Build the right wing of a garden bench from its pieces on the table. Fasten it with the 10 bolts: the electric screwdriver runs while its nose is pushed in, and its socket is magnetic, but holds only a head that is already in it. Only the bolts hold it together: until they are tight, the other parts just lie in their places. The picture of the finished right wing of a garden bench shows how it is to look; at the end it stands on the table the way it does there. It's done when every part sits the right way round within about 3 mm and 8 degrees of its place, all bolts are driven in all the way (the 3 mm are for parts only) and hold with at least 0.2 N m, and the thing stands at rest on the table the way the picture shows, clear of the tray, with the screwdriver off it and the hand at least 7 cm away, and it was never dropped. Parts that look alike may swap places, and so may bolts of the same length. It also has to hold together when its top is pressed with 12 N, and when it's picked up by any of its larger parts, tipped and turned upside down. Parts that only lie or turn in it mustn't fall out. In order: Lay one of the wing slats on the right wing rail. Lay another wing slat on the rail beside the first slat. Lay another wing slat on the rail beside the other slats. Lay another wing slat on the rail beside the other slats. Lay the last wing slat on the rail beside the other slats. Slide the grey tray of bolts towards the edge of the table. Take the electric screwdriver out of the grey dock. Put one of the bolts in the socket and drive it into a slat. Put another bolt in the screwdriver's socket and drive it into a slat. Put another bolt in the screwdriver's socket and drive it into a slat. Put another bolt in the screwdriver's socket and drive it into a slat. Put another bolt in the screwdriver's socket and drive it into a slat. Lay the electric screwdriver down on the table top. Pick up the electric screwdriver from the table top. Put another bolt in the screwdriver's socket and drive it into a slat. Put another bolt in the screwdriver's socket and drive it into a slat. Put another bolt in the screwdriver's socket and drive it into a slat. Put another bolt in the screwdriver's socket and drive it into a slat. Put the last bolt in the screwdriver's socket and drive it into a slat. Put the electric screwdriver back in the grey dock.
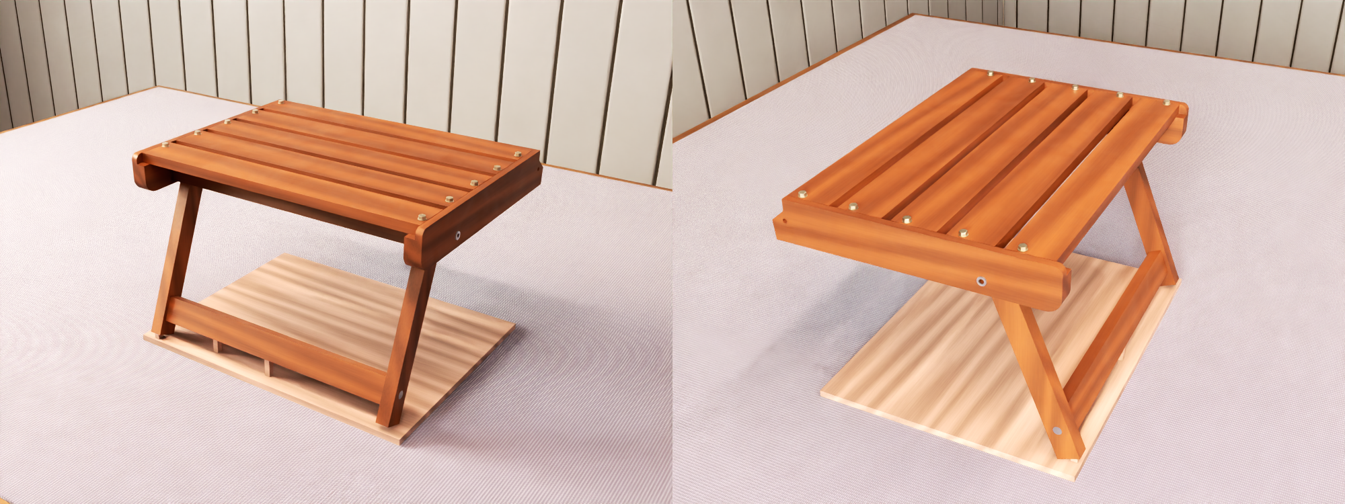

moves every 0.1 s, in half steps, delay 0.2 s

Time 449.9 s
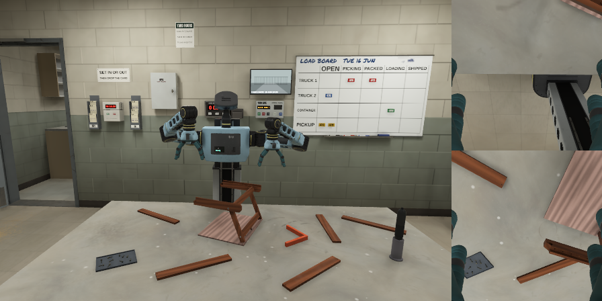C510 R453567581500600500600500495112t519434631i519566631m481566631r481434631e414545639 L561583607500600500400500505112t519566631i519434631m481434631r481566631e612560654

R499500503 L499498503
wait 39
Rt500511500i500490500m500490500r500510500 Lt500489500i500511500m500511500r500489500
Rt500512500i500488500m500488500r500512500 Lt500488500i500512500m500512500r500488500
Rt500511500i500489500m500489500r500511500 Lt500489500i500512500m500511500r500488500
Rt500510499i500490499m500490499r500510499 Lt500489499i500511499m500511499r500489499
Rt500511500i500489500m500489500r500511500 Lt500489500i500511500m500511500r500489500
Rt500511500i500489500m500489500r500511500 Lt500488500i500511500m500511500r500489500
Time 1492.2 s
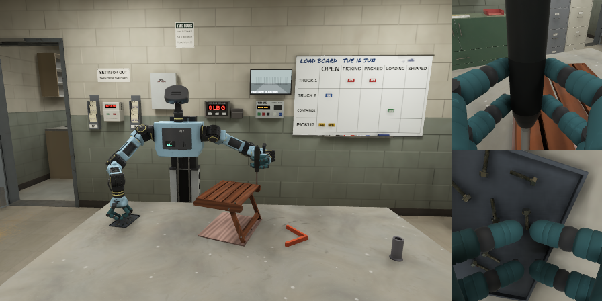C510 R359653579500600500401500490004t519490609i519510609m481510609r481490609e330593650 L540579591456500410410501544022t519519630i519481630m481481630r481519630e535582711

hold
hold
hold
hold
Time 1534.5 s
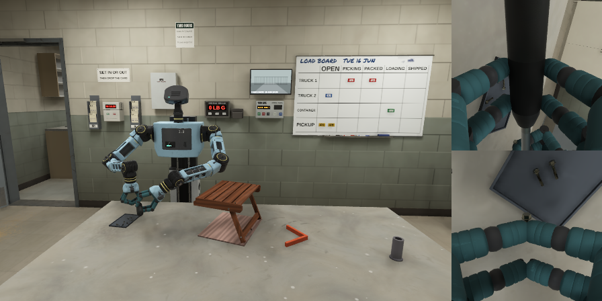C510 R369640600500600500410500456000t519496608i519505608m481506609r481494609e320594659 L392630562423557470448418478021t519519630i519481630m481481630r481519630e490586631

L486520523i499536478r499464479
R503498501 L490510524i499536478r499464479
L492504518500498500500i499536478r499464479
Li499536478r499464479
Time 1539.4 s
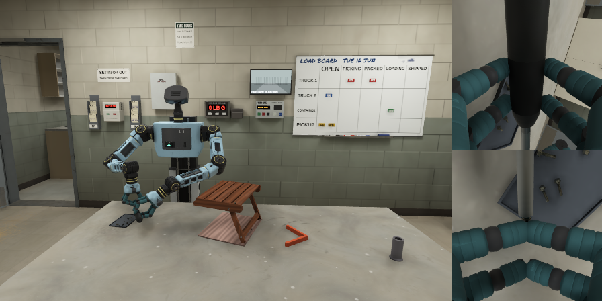C510 R372640596500600501411500455000t519496608i519505608m481506609r481494609e324594655 L389637565427557464449418474021t519519630i519481630m481481630r481519630e487590633

R505498496 Li499536478m499537477r499465479
R504498494 Li499536478m499537477r499465479
R504498494 Li499536478m499537477
R506498493 Li499536478m499537477
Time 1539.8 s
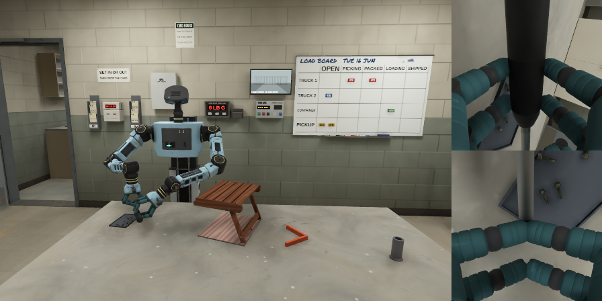C510 R372640595500600501411500455000t519496608i519505608m481506609r481494609e324594655 L389637565427557463449418474021t519519630i519481630m481481630r481519630e487590633

Li499536478m499537477
R505498496 Li499536478m499537477r499465480
Li499536478m499537477r499465480
R503498497 Li499536478m499537477r499465480
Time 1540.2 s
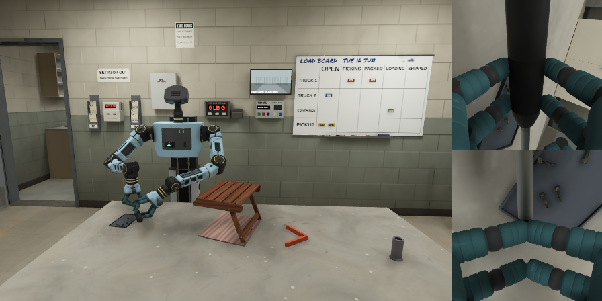C510 R373640594500600501411500455000t519496608i519505608m481506609r481494609e325594654 L389637564427557463449418474021t519519630i519481630m481481630r481519630e487590633

Rm500495497r500505497 Li499536478m499537477r499465480
Li499536478m499537477r499465480
Li499536478m499537477r499465480
Li499536478m499537477r499465480
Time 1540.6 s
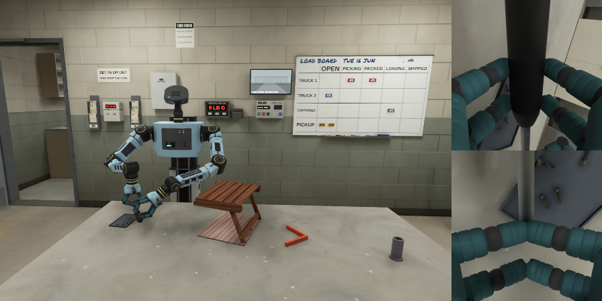C510 R373640594500600500411500455000t519496609i519505608m481506609r481494609e325594654 L389638564427557463449418474021t519519630i519481630m481481630r481519630e487590633

Li499536478m499537477r499465480
Li499536478m499537477r499465480
Ri500496497m500495496 Li499536478m499537477r499465480
Rr500506496 Li499536478m499537477r499465480
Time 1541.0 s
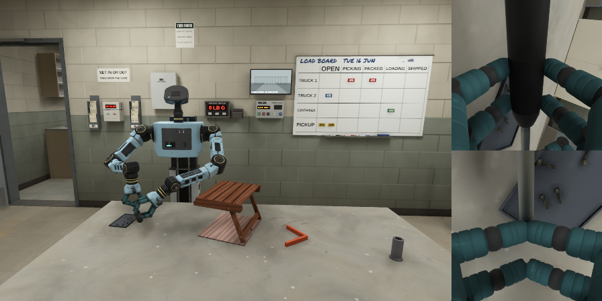C510 R373640594500600500411500455000t519496609i519505608m481506609r481494609e325594654 L389638564427557463449418474021t519519630i519481630m481481630r481519630e487590633

Ri500495497m500494496 Li499536478m499537477r499465480
Ri500496497 Li499536478m499537477r499465480
Rt500503498i500495497 Li499536478m499537477r499465480
Rt500504497m500493495r500507495 Li499536478m499537477r499465480
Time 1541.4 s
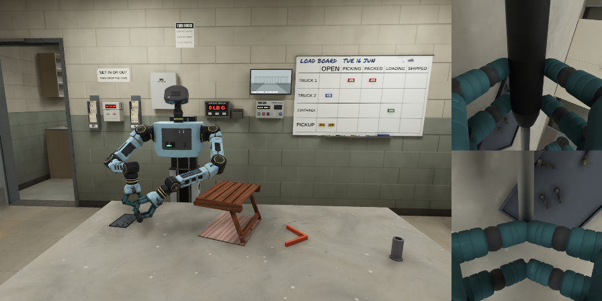C510 R373640594500600500411500455000t519495609i519505608m481505609r481494609e325594654 L389638564427557463449418474021t519519630i519481630m481481630r481519630e487590633

Ri500494496 Li499536478m499537477r499465480
Li499536478m499537477r499465480
Li499536478m499537477r499465480
Rm500492495 Li499536478m499537477r499465480
